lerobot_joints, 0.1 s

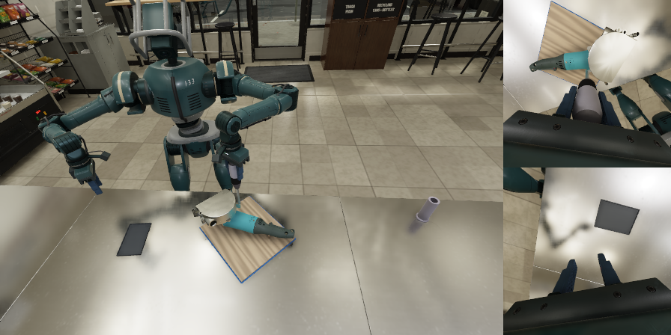R joints 56 68 -49 115 -98 103 -68, 399 -330 982, 1 0 -100, 94 33 1, 40. L joints 93 42 -84 96 -87 97 5, 485 195 1033, 0 0 -100, -75 -66 0, 38. Torso joints 413. Base. Camera 1115 197 1618, -74 7 -67, 14 99 -6
{"right_j1.pos": 55.9, "right_j2.pos": 67.5, "right_j3.pos": -49.2, "right_j4.pos": 114.6, "right_j5.pos": -97.9, "right_j6.pos": 102.6, "right_j7.pos": -67.7, "right_grip.pos": 36, "left_j1.pos": 92.8, "left_j2.pos": 42.5, "left_j3.pos": -84.4, "left_j4.pos": 95.9, "left_j5.pos": -87.4, "left_j6.pos": 97.1, "left_j7.pos": 5.4, "left_grip.pos": 34, "t1.pos": 413.4, "forward.pos": 0.0, "left.pos": 0.0, "turn_left.pos": 0.0}

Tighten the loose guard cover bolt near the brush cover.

{"right_j1.pos": 56.0, "right_j2.pos": 67.4, "right_j3.pos": -49.3, "right_j4.pos": 114.4, "right_j5.pos": -97.9, "right_j6.pos": 102.6, "right_j7.pos": -67.7, "right_grip.pos": 36, "left_j1.pos": 92.3, "left_j2.pos": 42.5, "left_j3.pos": -84.5, "left_j4.pos": 95.8, "left_j5.pos": -87.4, "left_j6.pos": 96.6, "left_j7.pos": 5.2, "left_grip.pos": 0, "t1.pos": 413.1, "forward.pos": -0.1, "left.pos": -0.2, "turn_left.pos": 0.0}
